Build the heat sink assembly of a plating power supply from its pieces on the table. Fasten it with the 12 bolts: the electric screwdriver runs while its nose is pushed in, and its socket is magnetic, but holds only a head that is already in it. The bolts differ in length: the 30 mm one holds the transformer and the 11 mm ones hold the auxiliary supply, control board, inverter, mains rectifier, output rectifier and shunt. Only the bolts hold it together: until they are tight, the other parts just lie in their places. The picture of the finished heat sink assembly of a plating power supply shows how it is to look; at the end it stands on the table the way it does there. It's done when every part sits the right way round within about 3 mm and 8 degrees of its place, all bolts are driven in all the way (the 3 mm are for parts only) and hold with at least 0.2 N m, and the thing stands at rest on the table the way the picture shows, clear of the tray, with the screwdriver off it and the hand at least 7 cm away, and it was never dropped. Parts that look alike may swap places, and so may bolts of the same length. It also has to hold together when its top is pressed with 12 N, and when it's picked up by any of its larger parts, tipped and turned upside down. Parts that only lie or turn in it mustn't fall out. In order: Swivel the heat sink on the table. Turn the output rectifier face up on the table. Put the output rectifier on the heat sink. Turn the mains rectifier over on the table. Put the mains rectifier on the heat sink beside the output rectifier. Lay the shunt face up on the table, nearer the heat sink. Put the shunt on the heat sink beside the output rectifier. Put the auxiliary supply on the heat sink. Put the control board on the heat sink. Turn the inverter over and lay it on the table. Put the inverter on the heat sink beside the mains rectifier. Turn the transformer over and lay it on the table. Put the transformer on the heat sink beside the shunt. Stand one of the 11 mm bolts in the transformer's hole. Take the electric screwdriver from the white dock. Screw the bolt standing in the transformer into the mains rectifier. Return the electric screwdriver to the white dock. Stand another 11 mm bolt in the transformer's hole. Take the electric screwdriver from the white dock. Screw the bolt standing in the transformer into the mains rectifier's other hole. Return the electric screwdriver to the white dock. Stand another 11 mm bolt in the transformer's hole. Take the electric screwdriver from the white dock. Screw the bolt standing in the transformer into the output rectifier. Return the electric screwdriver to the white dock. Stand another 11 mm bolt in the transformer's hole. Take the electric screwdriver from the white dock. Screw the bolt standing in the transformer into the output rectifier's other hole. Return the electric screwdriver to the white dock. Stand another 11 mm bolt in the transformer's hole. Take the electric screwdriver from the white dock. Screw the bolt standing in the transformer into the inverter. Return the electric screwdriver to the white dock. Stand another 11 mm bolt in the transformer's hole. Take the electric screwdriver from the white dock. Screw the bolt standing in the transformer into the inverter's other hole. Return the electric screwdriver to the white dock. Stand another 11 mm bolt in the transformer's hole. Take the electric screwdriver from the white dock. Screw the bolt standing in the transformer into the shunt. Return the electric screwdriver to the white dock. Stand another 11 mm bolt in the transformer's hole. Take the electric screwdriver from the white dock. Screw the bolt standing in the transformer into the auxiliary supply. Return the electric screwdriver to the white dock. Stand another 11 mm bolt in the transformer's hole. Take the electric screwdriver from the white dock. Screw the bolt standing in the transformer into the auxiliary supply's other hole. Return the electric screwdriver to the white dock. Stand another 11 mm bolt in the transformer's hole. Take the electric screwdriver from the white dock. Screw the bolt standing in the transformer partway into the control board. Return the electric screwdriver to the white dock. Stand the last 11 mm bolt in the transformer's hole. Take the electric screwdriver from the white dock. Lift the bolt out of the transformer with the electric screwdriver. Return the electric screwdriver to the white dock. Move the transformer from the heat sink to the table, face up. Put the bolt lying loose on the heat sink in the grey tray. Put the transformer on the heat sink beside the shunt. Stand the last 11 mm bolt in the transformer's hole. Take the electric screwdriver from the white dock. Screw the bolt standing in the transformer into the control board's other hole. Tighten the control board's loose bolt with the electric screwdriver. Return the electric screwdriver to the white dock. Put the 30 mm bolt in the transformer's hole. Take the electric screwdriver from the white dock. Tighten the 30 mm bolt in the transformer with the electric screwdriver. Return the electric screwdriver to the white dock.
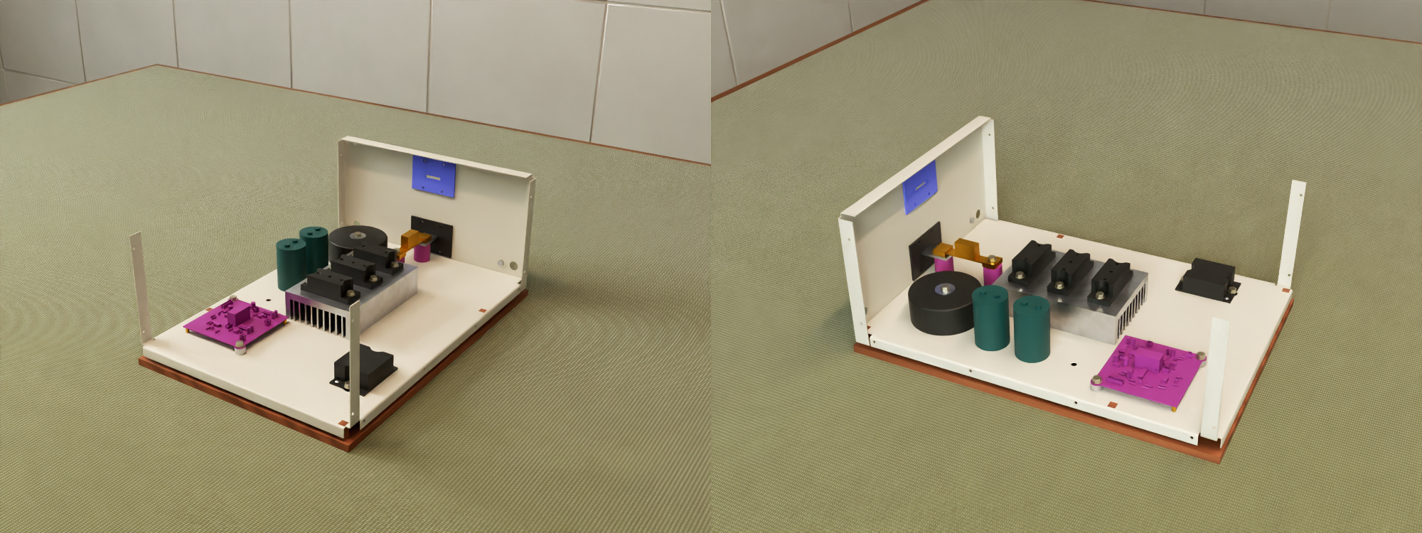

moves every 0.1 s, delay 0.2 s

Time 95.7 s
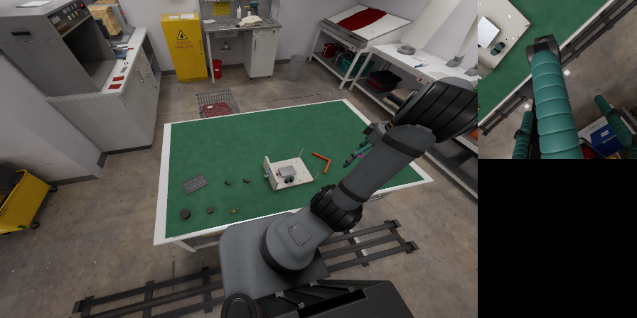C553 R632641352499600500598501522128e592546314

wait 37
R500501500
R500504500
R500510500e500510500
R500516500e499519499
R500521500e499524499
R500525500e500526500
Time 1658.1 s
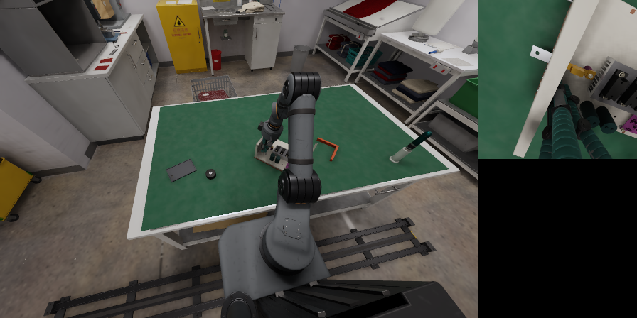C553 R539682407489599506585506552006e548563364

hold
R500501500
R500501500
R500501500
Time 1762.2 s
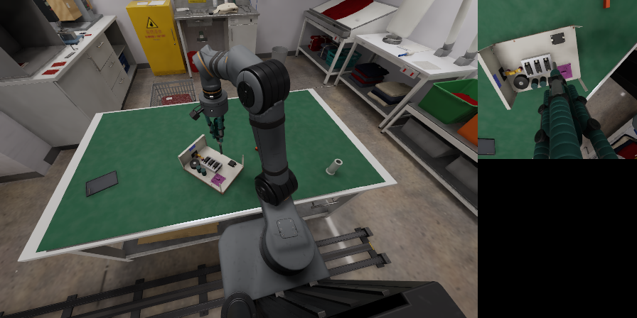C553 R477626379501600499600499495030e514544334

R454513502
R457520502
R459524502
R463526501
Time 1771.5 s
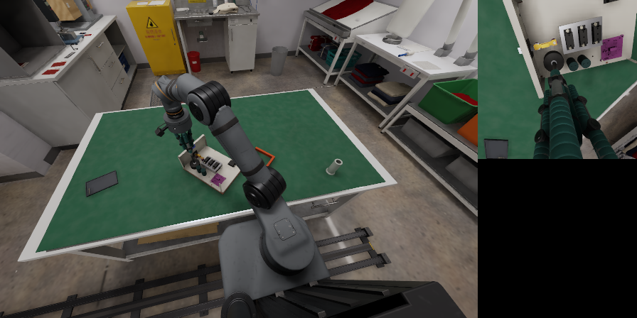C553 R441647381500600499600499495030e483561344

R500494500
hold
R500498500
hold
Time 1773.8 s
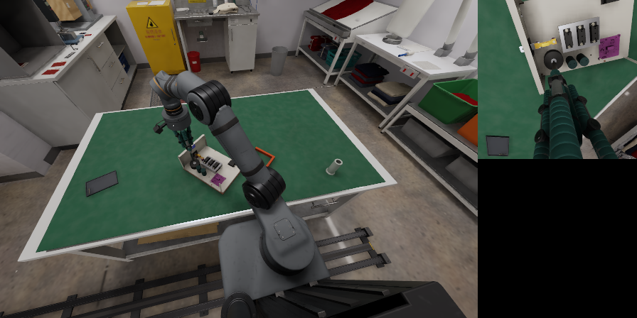C553 R440644381500600499600499495030e483560343

hold
hold
hold
hold
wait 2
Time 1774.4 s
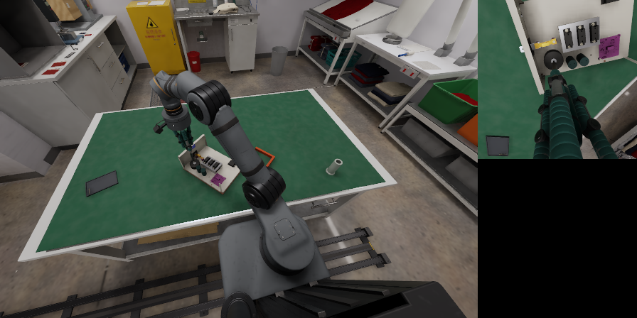C553 R440644381500600499600499495030e483560343

hold
hold
hold
hold
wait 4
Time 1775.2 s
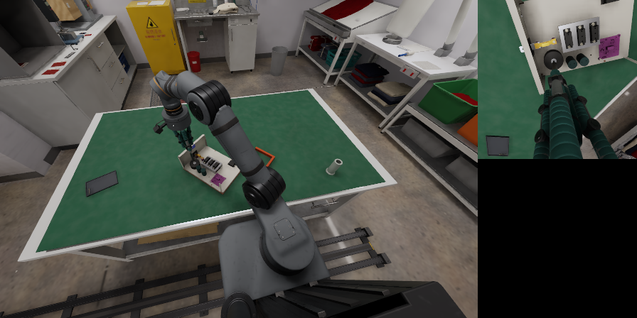C553 R440644381500600499600499495030e483560343

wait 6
R501498499
R503493498
R507488496
R514482493
R522479489
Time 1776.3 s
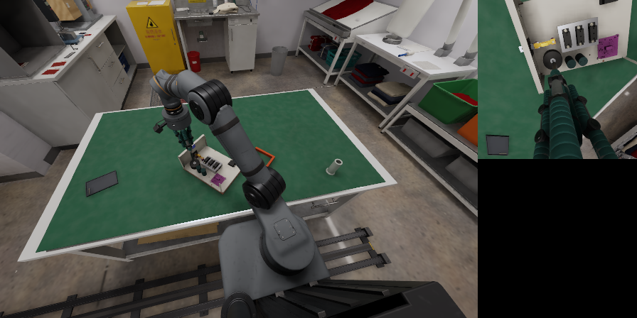C553 R441642381500600499600500495030e484559343

R531482484
R537488480
R541494478
R544498477
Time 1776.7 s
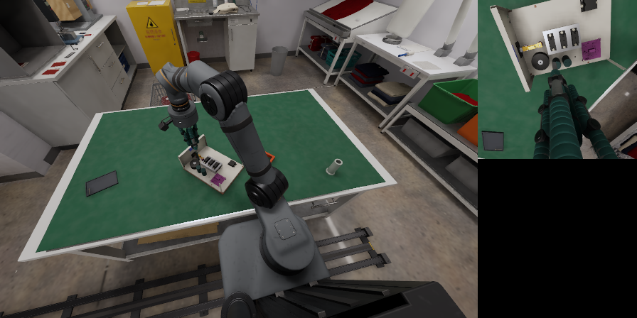C553 R452635376500600500600500495030e493552337

R544501477
R542504479
R536511481
R530519484
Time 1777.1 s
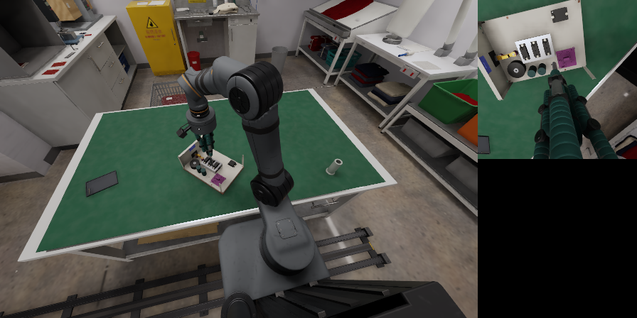C553 R471635366500600500600500495030e510543328

R521524489
R513523493
R506516496
R502508498
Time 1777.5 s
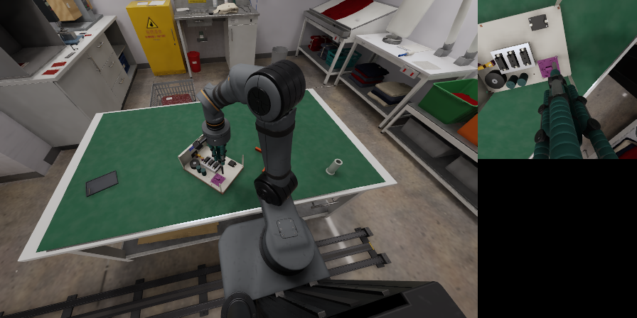C553 R483644360500600500600500494030e518541324

hold
hold
hold
hold
hold
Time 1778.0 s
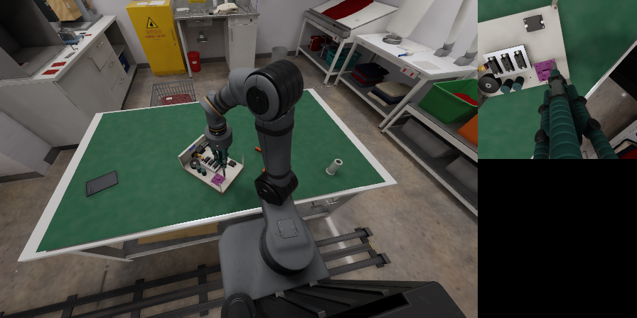C553 R484648359501600499600499494030e518541325

hold
hold
hold
hold
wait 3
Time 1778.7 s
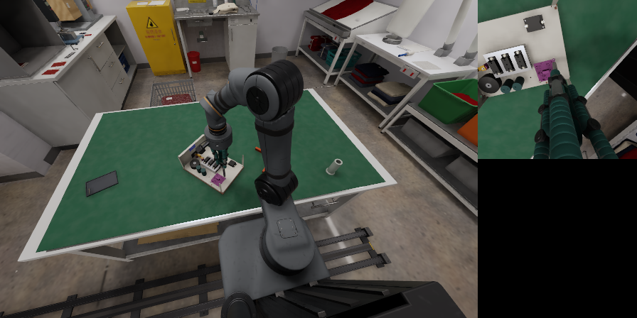C553 R484648359501600499600499495030e518541325

hold
hold
hold
hold
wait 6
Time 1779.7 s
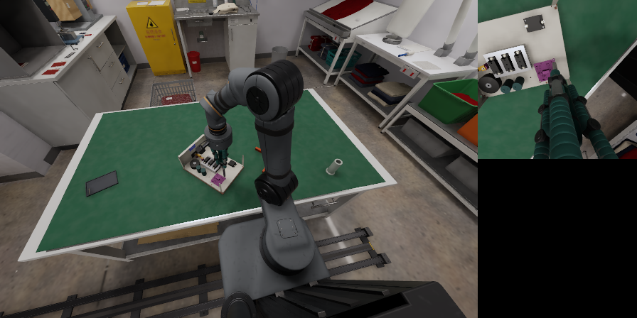C553 R484648359501600499600499495030e518541325

hold
hold
hold
hold
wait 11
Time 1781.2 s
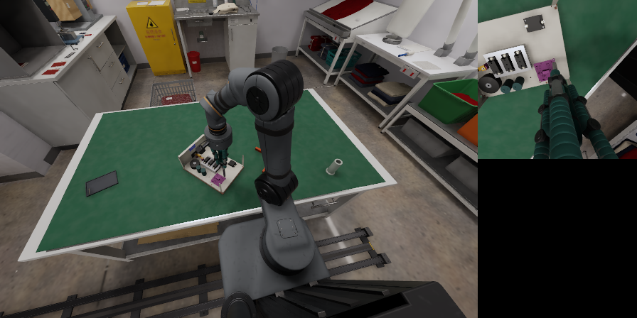C553 R484648359501600499600499495030e518541325

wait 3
R500500500
R499501501
R499503501
R499504501
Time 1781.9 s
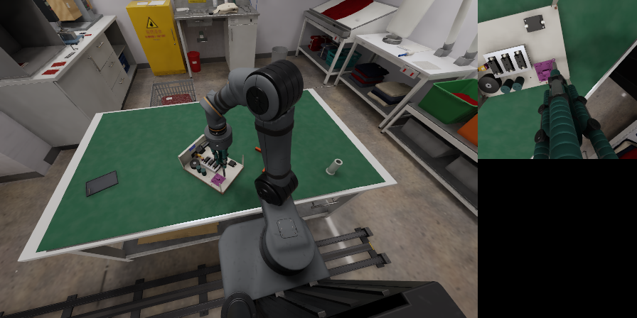C553 R484648359501600499600499495030e518541325

R500503500
R500502499
hold
R500500500
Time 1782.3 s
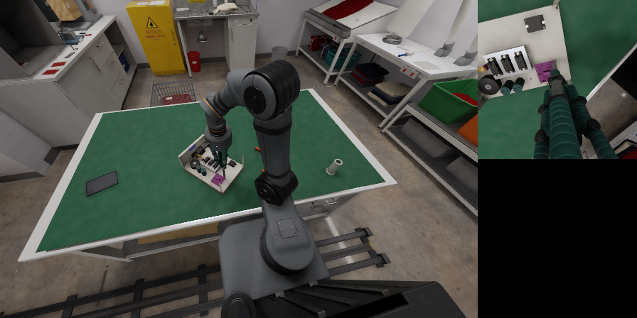C553 R483650360501600499600499495030e517542326

R500500500
R500501500
hold
R500500500
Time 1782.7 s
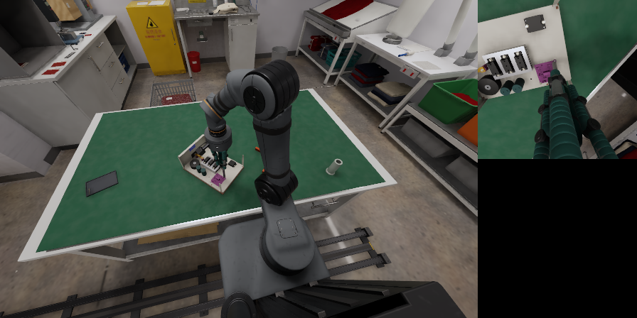C553 R483650360501600499600499495030e517542326

R500500500
R500501500
hold
R500500500
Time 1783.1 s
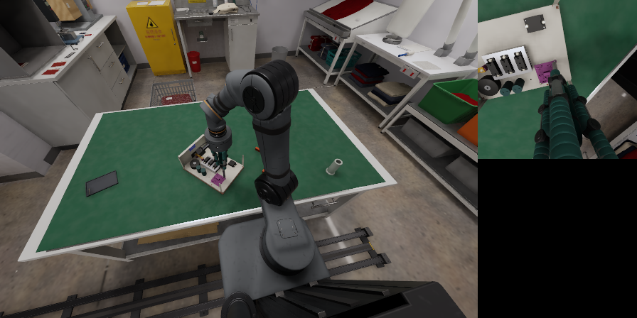C553 R483651360501600499600499494030e516542326

R500499500
hold
hold
hold
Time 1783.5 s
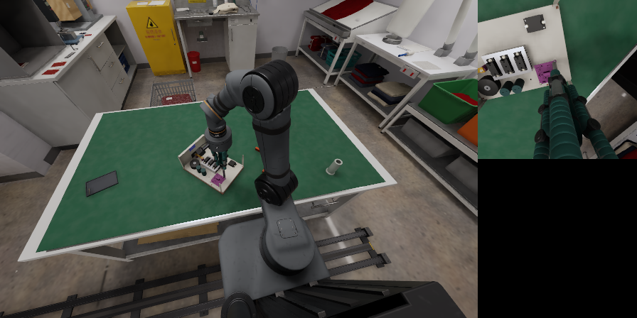C553 R483651360501600499600499494030e516542326

hold
hold
hold
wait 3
R500497500
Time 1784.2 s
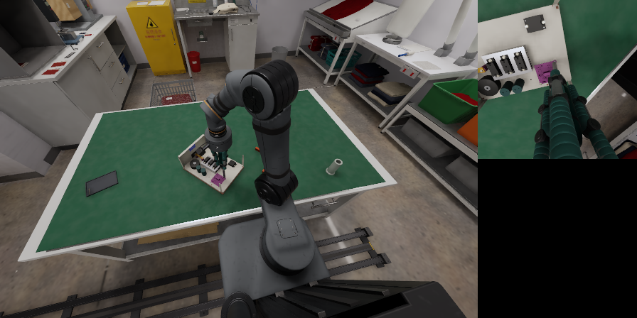C553 R483651360501600499600499494030e516542326

R501497500
R502498500
hold
R501499500
hold
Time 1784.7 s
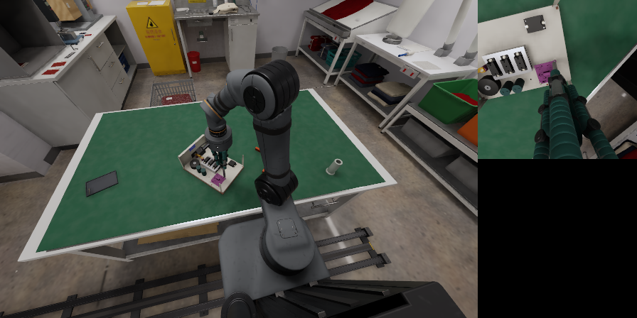C553 R484650360501600499600499495030e517542326

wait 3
R500500500
R500501500
hold
R500500499
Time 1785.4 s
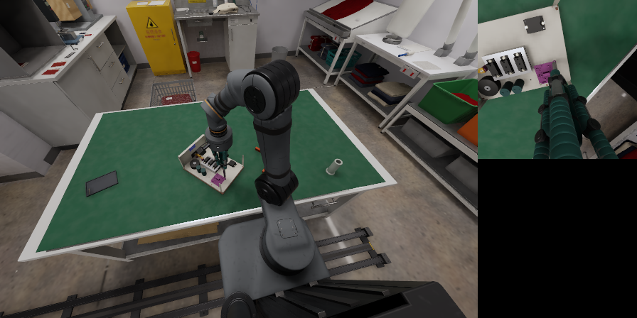C553 R484650360501600499600499495030e517542326

R500500499
R500501500
hold
R500500500
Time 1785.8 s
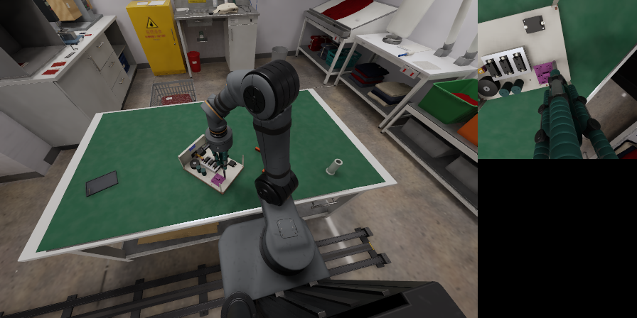C553 R484651360501600499600499494030e517542326

R500500500
R500501500
hold
R501500500
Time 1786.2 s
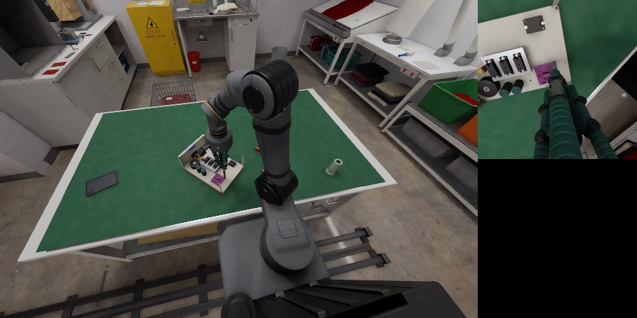C553 R484652360501600499600499495030e516542327

R501500500
hold
R500501499
hold
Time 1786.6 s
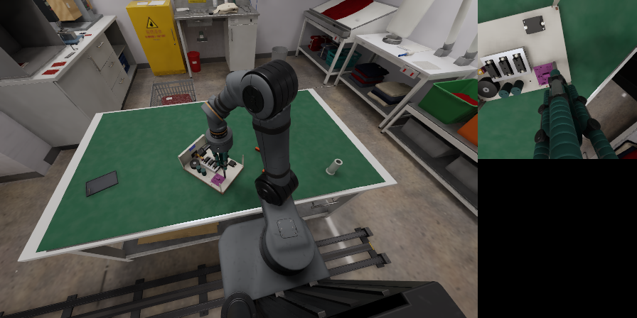C553 R484652360501600499600499494030e516542327

R500499500
hold
hold
hold
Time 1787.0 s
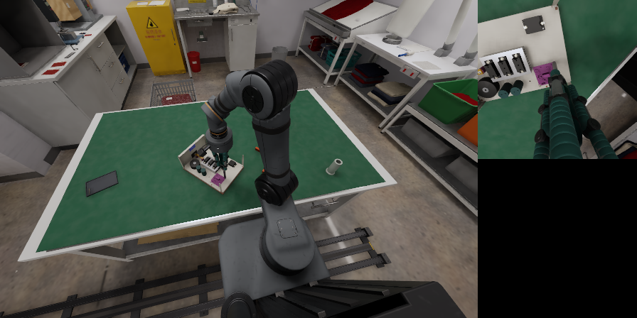C553 R484652360501600499600499495030e516542327

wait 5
R500499499
hold
R500500498
R499500499
R499500499
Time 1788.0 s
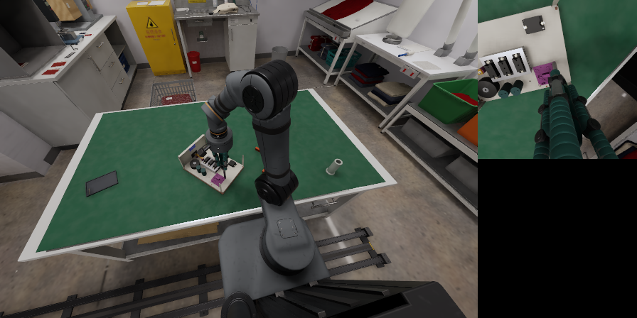C553 R484652360501600499600499494030e516542327

R500499499
R501499499500500500500
R501499500
hold
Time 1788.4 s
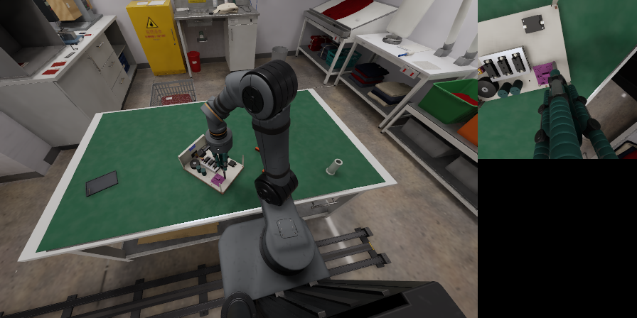C553 R484652359501600500600499495030e516542327

R500499501
hold
R499499500
hold
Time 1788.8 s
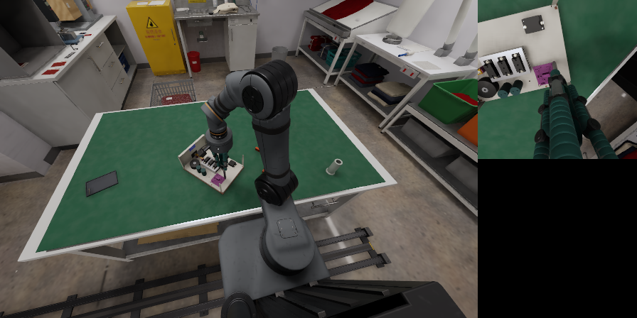C553 R484652359501600499600499495030e516542327

R500499499
hold
R501499499
hold
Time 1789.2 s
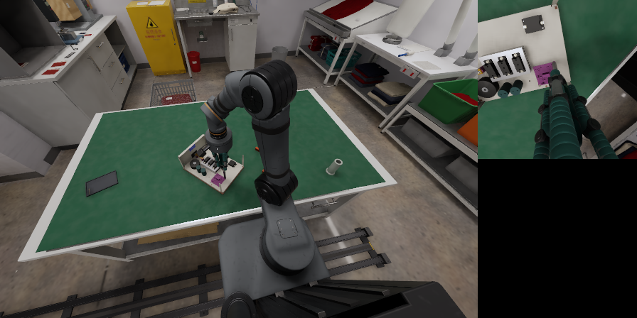C553 R484652359501600499600499495030e516542327

R500500501
R499499501
hold
R500499499
hold
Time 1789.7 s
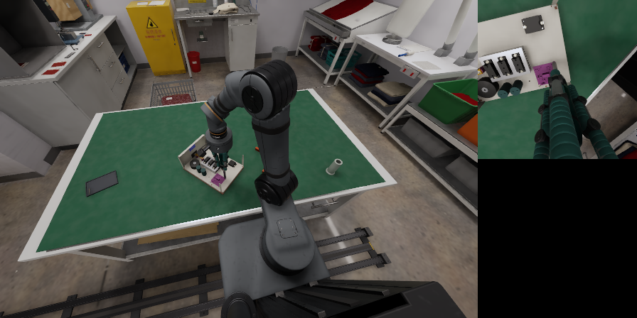C553 R484652359501600499600499495030e516542327

R500500499
hold
R501500500
hold
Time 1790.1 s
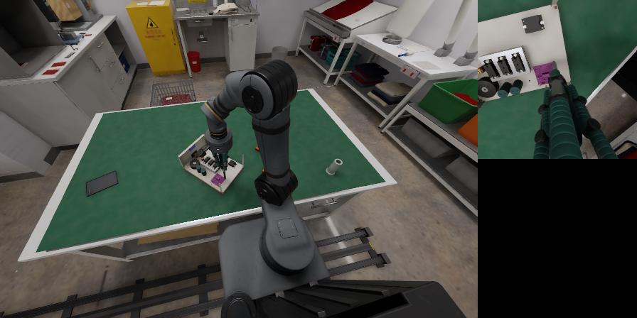C553 R484652359501600499600499495030e516542327

R500500500
hold
hold
hold
